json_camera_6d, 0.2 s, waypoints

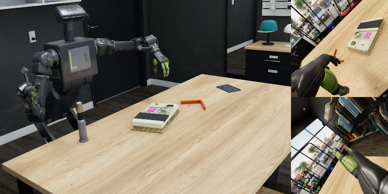R -426 -16 1528, 98 1 -20, -19 33 -92, 49, tips 69 88 87, 34 146 93, 6 157 97, -23 148 93, -49 124 82. L 94 -150 2139, 5 94 33, -64 -22 74, 77, tips 15 -1 124, 24 -93 125, 6 -93 125, -10 -40 66, -21 -39 60. Base. Camera 731, -6 -94 -32
{"right": {"position": [-0.426, -0.016, 1.528], "rotation": [-0.058, -0.944, -0.324, -0.190, 0.329, -0.925], "gripper": 0.049, "thumb": [0.069, 0.088, 0.087], "index": [0.034, 0.146, 0.093], "middle": [0.006, 0.157, 0.097], "ring": [-0.023, 0.148, 0.093], "little": [-0.049, 0.124, 0.082]}, "left": {"position": [0.094, -0.150, 2.139], "rotation": [-0.767, 0.248, -0.592, -0.640, -0.219, 0.736], "gripper": 0.077, "thumb": [0.015, -0.001, 0.124], "index": [0.024, -0.093, 0.125], "middle": [0.006, -0.093, 0.125], "ring": [-0.010, -0.040, 0.066], "little": [-0.021, -0.039, 0.060]}, "base": [0.000, 0.000, 0.000]}

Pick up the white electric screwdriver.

{"right": {"position": [-0.427, -0.015, 1.528], "rotation": [-0.059, -0.944, -0.326, -0.183, 0.331, -0.926], "gripper": 0.049, "thumb": [0.068, 0.087, 0.087], "index": [0.034, 0.146, 0.094], "middle": [0.005, 0.157, 0.098], "ring": [-0.023, 0.148, 0.093], "little": [-0.050, 0.124, 0.083]}, "left": {"position": [0.094, -0.149, 2.138], "rotation": [-0.766, 0.242, -0.596, -0.641, -0.217, 0.736], "gripper": 0.077, "thumb": [0.015, -0.001, 0.124], "index": [0.024, -0.093, 0.125], "middle": [0.006, -0.093, 0.125], "ring": [-0.010, -0.040, 0.065], "little": [-0.021, -0.039, 0.060]}, "base": [-0.002, 0.025, -0.001]}
